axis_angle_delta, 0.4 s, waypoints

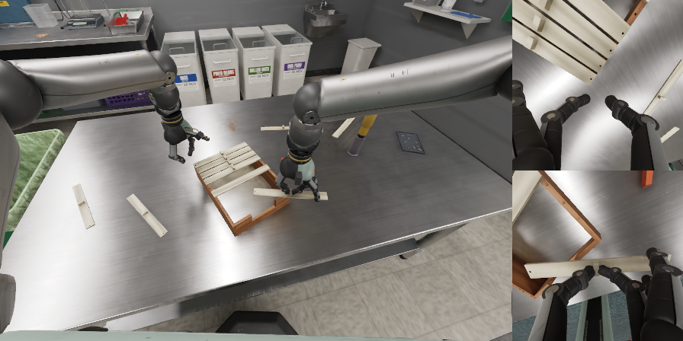R 504 -101 128, -1 0 -100, -6 -100 0, 2, tips 0 -12 144, 23 78 145, 0 8 146, -23 77 145. L 644 263 134, -1 1 -100, -91 42 1, 22, tips 0 20 145, 23 -102 129, 0 -19 146, -23 -102 130. Base. Camera 135 2 639, 66 1 -75, 2 -100 0

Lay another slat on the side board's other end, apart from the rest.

right position: -1.7 7.8 0.1; rotation: 0.02 -0.01 1.00 31.8; gripper: 0.0; thumb: 0.0 1.2 -0.5; index: 0.0 0.0 0.0; middle: 0.0 -1.7 -0.9; ring: 0.0 0.1 0.0
left position: 0.0 0.0 0.0; gripper: 2.1; thumb: 0.0 -0.1 0.0; index: 0.0 0.0 0.0; middle: 0.0 0.0 0.0; ring: 0.0 0.0 0.0
